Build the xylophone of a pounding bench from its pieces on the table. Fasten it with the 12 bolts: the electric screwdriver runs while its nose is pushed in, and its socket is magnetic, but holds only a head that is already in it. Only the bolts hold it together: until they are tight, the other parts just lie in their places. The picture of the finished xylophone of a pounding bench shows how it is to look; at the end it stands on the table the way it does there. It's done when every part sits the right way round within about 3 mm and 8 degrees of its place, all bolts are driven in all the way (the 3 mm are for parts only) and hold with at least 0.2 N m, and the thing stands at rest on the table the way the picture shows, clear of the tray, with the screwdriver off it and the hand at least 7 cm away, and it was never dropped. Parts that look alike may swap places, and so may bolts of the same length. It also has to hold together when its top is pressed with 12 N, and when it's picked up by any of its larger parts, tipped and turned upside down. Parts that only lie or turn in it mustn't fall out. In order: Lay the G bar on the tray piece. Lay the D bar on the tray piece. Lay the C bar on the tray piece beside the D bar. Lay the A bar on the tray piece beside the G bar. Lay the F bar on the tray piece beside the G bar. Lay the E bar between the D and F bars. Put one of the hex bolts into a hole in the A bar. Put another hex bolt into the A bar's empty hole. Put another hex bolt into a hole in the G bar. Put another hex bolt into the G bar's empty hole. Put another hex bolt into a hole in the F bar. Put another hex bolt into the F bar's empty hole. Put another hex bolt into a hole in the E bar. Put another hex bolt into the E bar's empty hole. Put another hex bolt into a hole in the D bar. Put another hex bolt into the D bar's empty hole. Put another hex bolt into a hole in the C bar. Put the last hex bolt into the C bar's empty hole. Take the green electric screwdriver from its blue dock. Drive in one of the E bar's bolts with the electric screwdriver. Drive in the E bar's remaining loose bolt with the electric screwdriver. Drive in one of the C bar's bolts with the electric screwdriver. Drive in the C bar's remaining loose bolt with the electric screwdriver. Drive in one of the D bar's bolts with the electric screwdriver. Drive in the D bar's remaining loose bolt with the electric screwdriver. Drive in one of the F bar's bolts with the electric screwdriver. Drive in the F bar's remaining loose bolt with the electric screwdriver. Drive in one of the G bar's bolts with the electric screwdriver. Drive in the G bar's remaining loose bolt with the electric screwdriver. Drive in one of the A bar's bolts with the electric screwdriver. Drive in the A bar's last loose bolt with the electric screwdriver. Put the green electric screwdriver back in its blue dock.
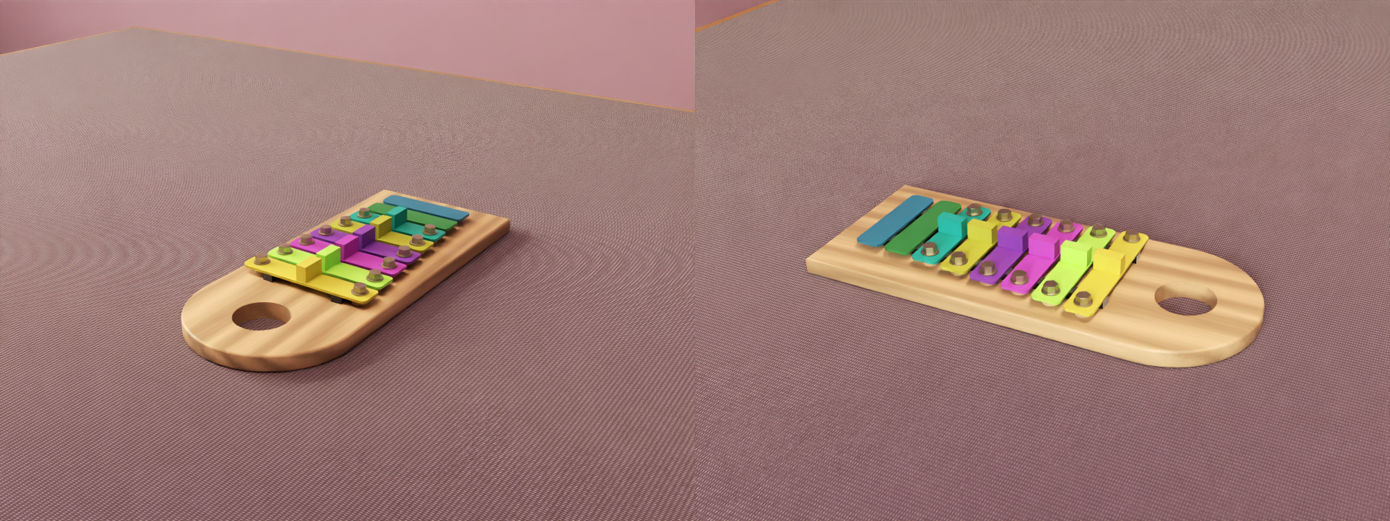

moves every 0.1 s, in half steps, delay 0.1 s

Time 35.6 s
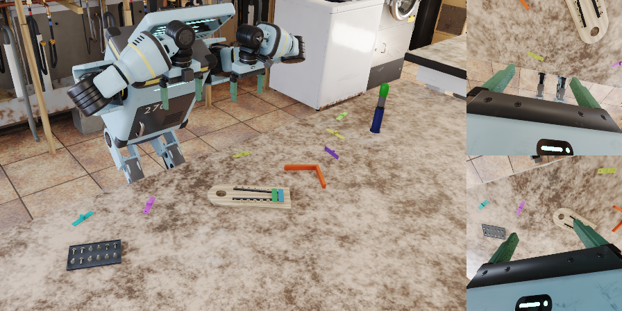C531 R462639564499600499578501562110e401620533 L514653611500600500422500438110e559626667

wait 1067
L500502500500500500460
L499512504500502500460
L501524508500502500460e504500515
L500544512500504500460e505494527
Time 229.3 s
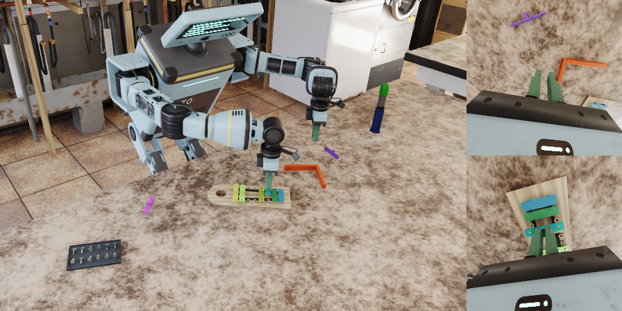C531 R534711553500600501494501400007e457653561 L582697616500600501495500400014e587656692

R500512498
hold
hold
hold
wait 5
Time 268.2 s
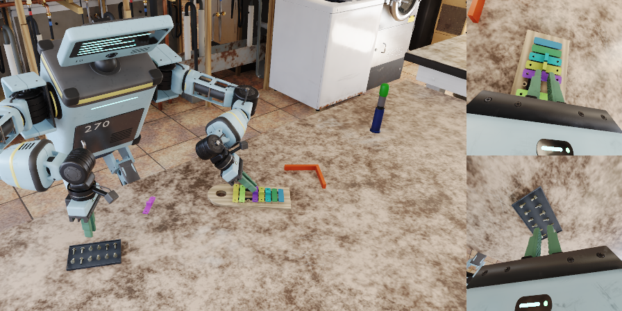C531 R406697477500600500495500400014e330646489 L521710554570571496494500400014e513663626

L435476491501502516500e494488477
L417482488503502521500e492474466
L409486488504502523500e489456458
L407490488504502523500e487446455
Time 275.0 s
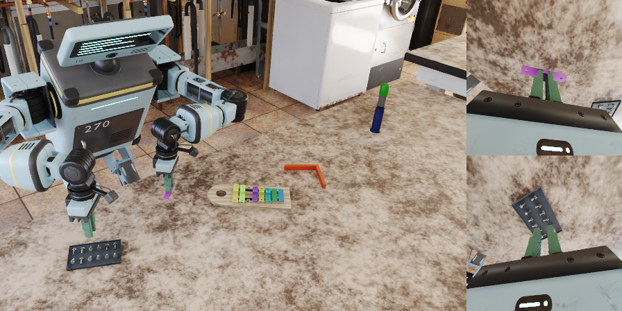C531 R406697477500600500495500400014e330646489 L455707545500600500488500401007e504657605

L595486512500496500500
L595490512
L595494512500498498500
L595498512
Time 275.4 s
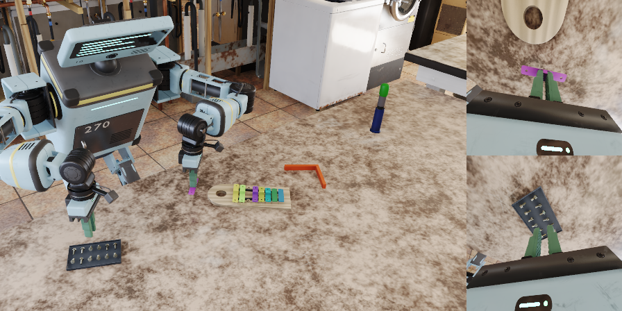C531 R406697477500600500495500400014e330646489 L476705548500600500490500400007e511655616

L595500514500496500500e518492548
L595502514
L595506512
L593510514500498500500
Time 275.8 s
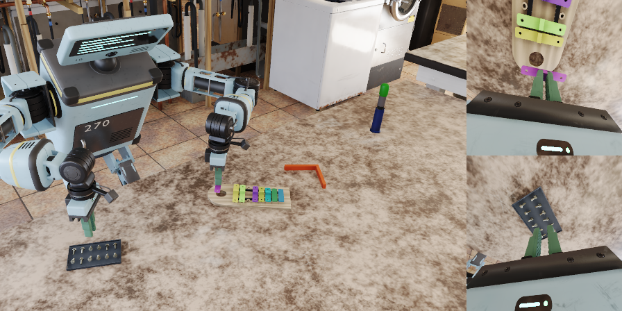C531 R406697477500600500495500400014e330646489 L496706551499600500492500400007e514654626

L587508513500496498500
L577510513
L565514511500498500500
L548520506
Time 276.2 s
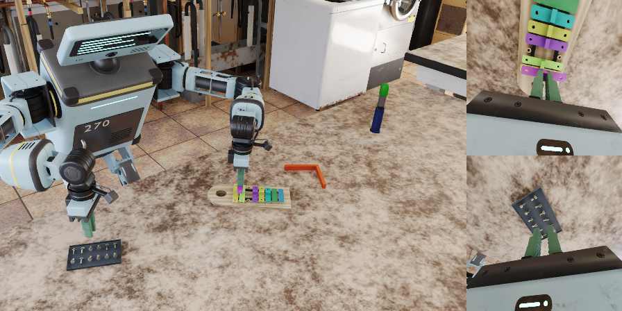C531 R406697477500600500495500400014e330646489 L513708554499600500494500400007e515655631

L530522503
L512520500
L502516500
hold
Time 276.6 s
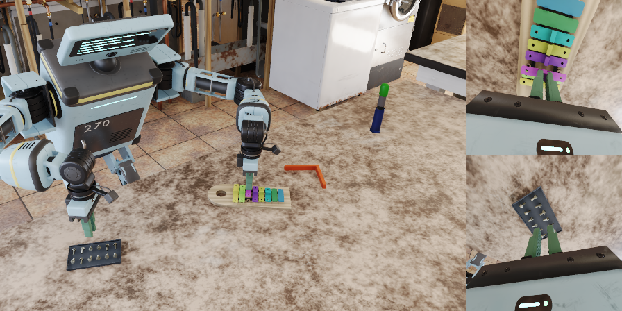C531 R406697477500600500495500400014e330646489 L517712554499600500494500400007e515657631

L500502500
hold
L500500500
Le502492500
hold
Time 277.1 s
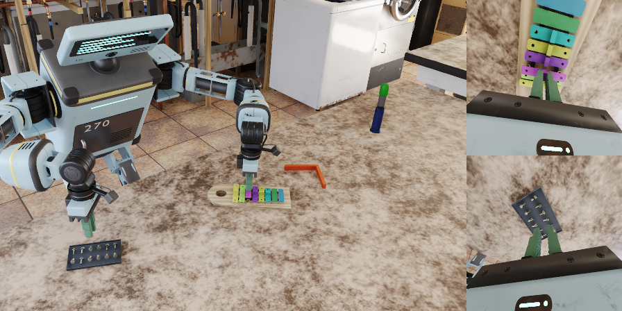C531 R406697477500600500495500400014e330646489 L517713554499600500494500400007e515657631

hold
hold
hold
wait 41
L500504500
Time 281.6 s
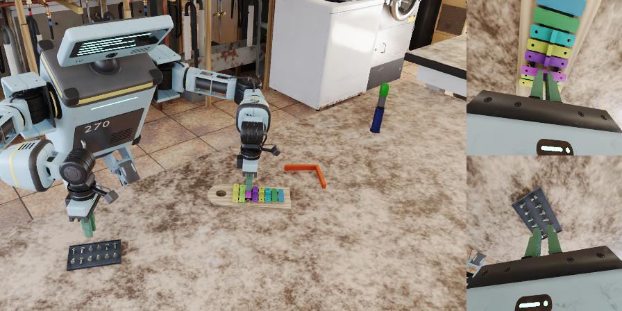C531 R406697477500600500495500400014e330646489 L517713554499600500494500400007e516656631

L502510500500500498500
L502514500
L500514500
L500512500
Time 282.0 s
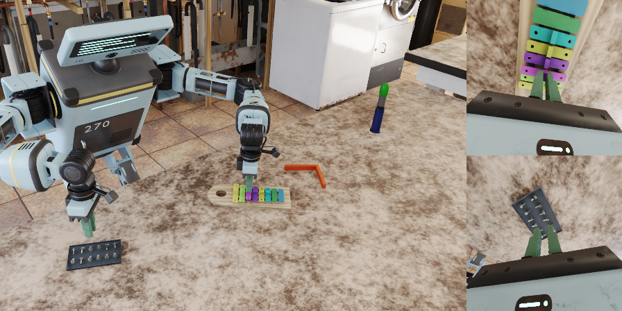C531 R406697477500600500495500400014e330646489 L517715554500600500494501400007e515657631

L500510500
L502508500
L502506500500500500515
L500504500500500500507
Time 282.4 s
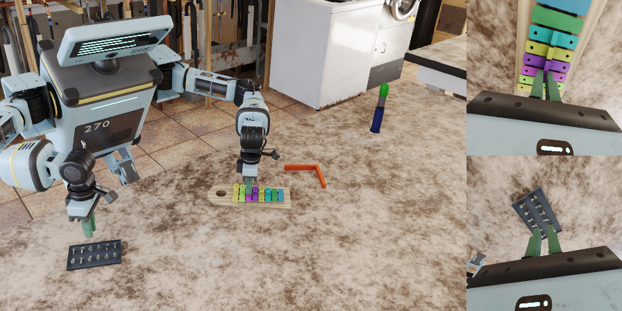C531 R406697477500600500495500400014e330646489 L517717554500600500494500400007e515658631

L500502500
hold
R500500500500500500496
R502502500500504500500 L500494500
R502504502500510500500 L500488500
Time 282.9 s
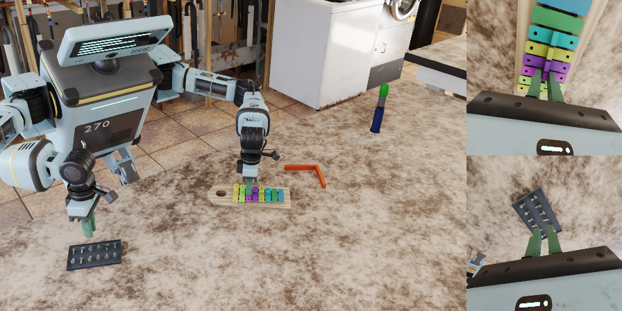C531 R406697477500600500495500400009e330646489 L517717554500600500494501400014e515658631

R505508505500518500500 L500476500
R507512507500524500500 L500466500
R510514510500530500500 L500462498
R510514510500536500500 L498462498
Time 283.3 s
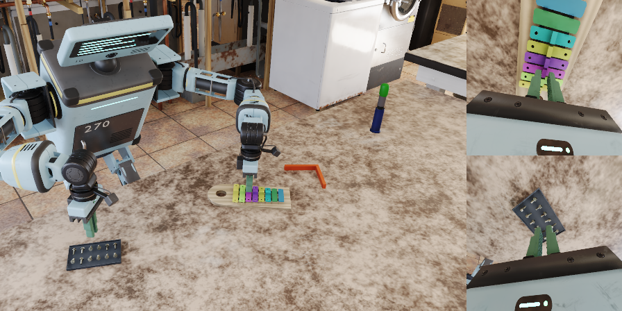C531 R407699478500600500480500402009e331647489 L517711554500600500494500400014e516656631

R512514510500538500500 L498468500
R512516510500538500500 L500476500
R513516508500536500500 L502488502
R512516510500536500500
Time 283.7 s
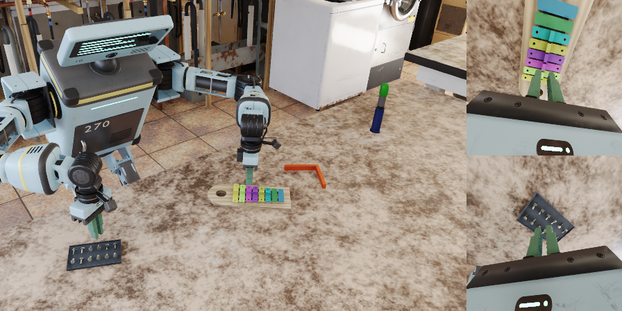C531 R409703481500600500453500411009e333649489 L517705554500600500494500400014e516654631

R512516510500536500500 L500500500
R510518510500538500500
R511518508500538500500
R513516508500536500500
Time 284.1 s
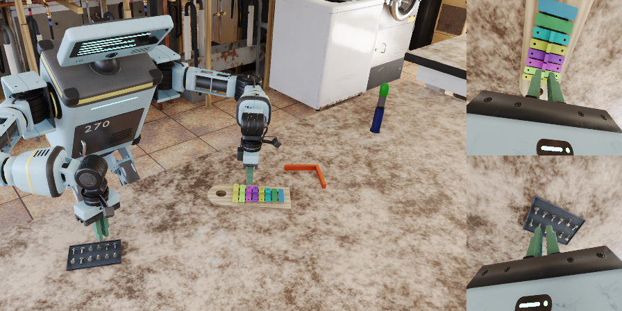C531 R412706483500600500431500428009e336651489 L517705554500600500494500400014e516654631

R512516510500538500500e510500500
R510516512500538500500
R510514512500536500500
R512512510500536498500
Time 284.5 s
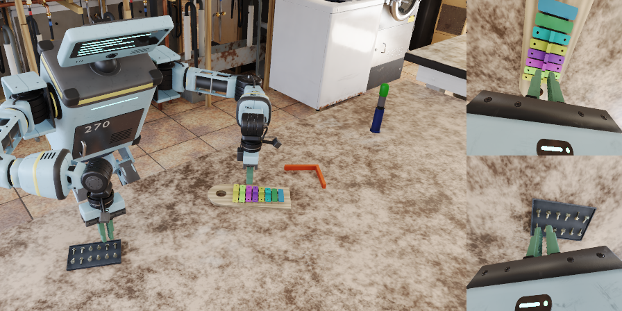C531 R414710485499600500413499450009e338651489 L517705554500600500494501400014e516654631

R511514508500534498500
R509518508500530500500
R507522505500522500500
R506524503500514500500
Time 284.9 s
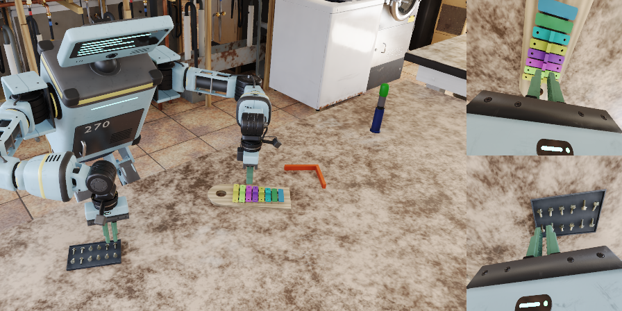C531 R417713487500600500404500472009e340654489 L517705554500600500494500400014e516654631

R502524502
R502522500500502500500
R500512500
R500504500
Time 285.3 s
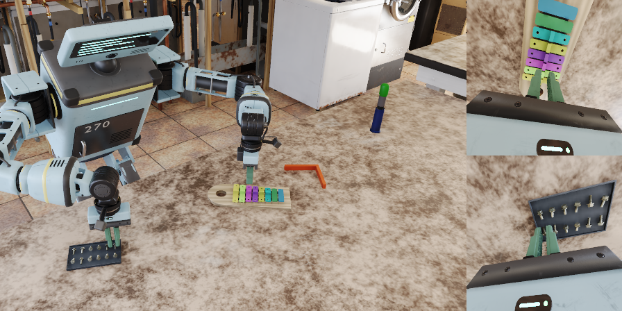C531 R417718487500600500403500477009e341656489 L517705554500600500494500400014e516654631

hold
hold
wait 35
R500500500503502492500
R498500500505502483500
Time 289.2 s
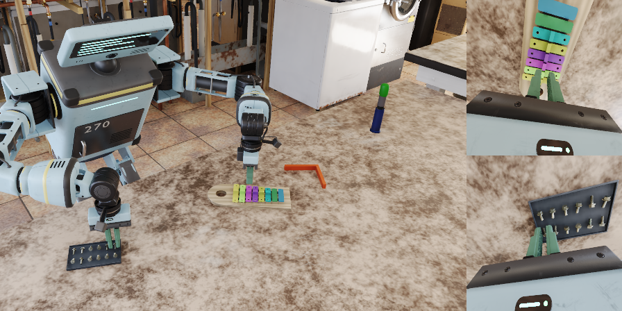C531 R417718487502600501403502477009e339656489 L517705554500600500494500400014e516654631

R496500499506502479500
R498498500503504480500
R500500500502502488500
R502504500
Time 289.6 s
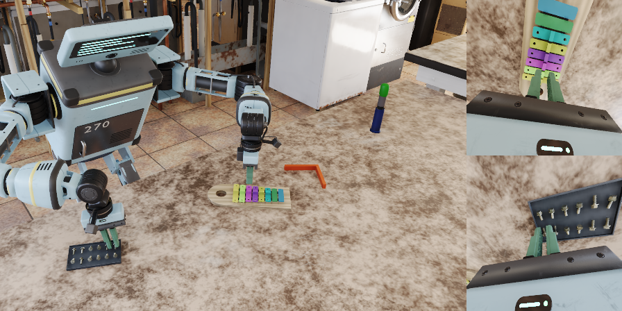C531 R417718487515599503403515479009e332658489 L517705554500600500494500400014e516654631

R502508500
R502510500
R502510500
R502508500
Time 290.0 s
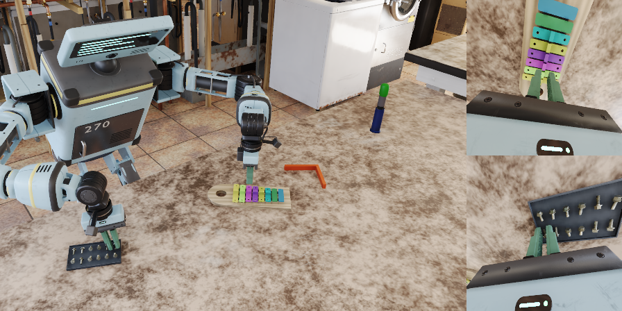C531 R417720487515599503404515479009e332659489 L517705554500600500494500400014e516654631

R502508500
R500506500
hold
R500502500500500500490
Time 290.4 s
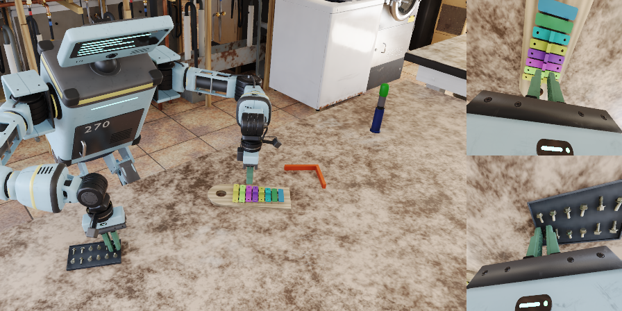C531 R417721487515599503404515479009e333659489 L517705554500600500494500400014e516654631

hold
hold
hold
hold
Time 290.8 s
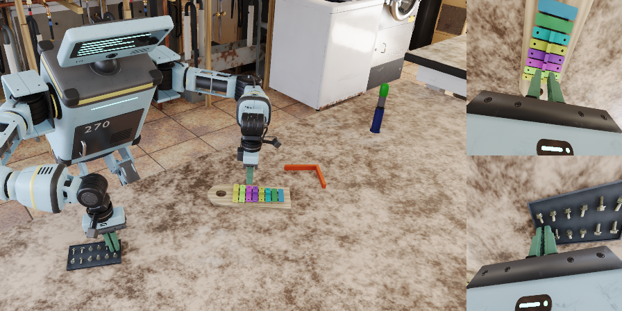C531 R417721487515599503404515479004e333659489 L517705554500600500494500400014e516654631

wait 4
Re496566511
hold
hold
hold
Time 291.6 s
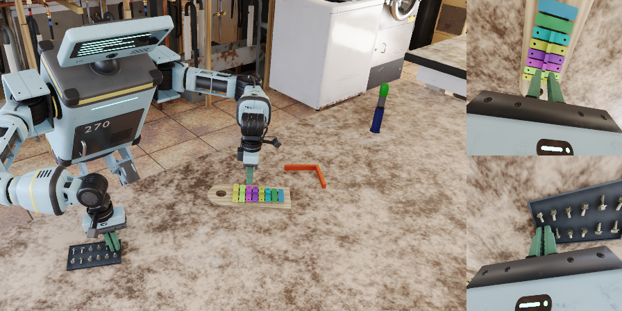C531 R417721487515599503404516479004e332667491 L517705554500600500494500400014e516654631

hold
R500500502
hold
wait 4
L498500500500500500505
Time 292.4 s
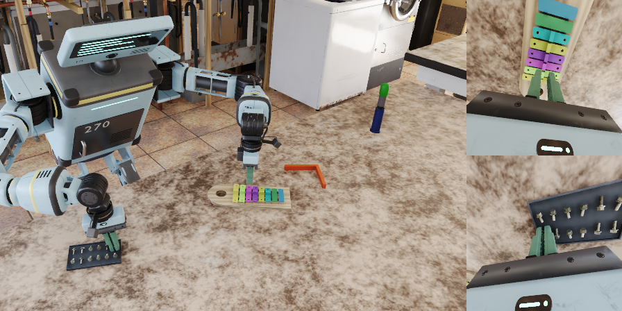C531 R417721487515599503404515479004e332667491 L517705554500600500494500400014e516654631

R500494500 L492498497498500500500
R500488500 L485494493494500501500e502492502
R504478503502502500500 L474488487489500502497
R509468508504502499500 L461482481487500504500
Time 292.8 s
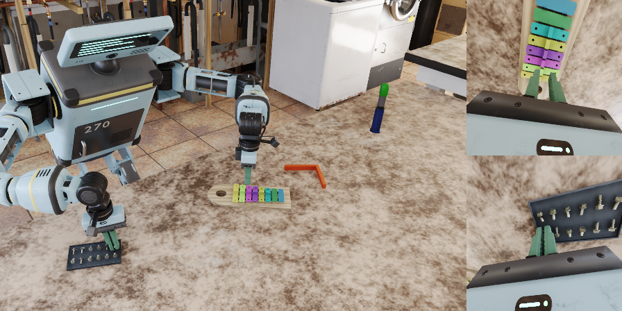C531 R417719488515599504403515479004e333667491 L514704553500600496494496400019e516653632

R522462516510504500500 L450480475483500503500
R536464527516508501500 L444476472481500505500
R552466537522512502500 L440474469479500504500
R565468546528514503500 L439474467479500504500
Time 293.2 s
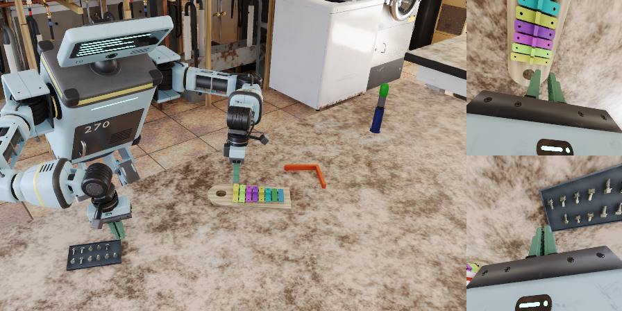C531 R425711493515598514402517487004e340665490 L502699547497598483495483402016e516653632

R571470549532514503500 L439474467481500505500e497496493
R573472549532514503500 L438476469481500507500
R572472551532514503500 L438476469479500506500
R572476553534514506500 L438478469479500504500
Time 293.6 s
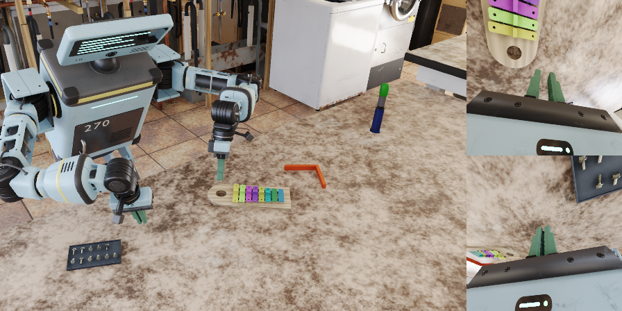C531 R440705504515593535401515501004e356665493 L489694540493595468496468405016e515653630

R574472551531514507500 L439472467479500504500
R573472549531514507500 L440474469479500504500e497498483
R571472549531514507500 L442476470479500504500
R569474546529512509500 L442478470481500505500
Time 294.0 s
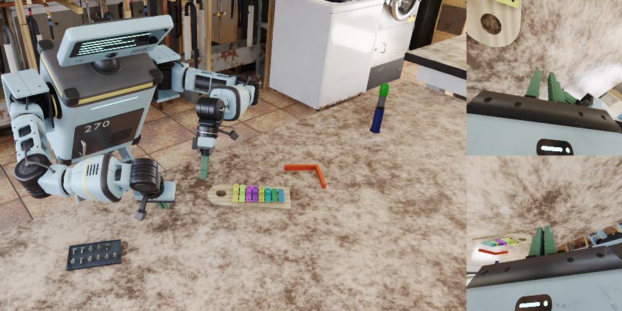C531 R456699515514582555401507514004e373665499 L476688533491588454497454411016e515654626

R560478539523508508500 L450484471483500503500
R547486531519506505500 L462496475487500504500
R528490517510504502500 L475508479493500503500
R509496506504502501500 L487516482496500501500
